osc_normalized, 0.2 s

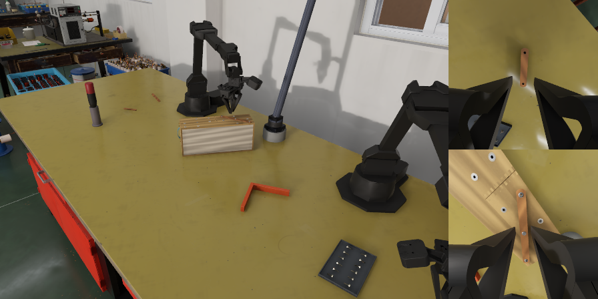R 195 -65 163, 0 3 -100, -92 -40 -1, 20. L 392 775 64, 0 -1 -100, 83 56 0, 28. Camera 1002 781 664, -58 -64 -50, -74 67 1

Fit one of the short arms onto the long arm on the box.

[0.000, 0.000, 0.000, 0.000, 0.000, 0.000, 0.40, -0.030, 0.131, -0.090, 0.002, -0.002, 0.014, 0.16]
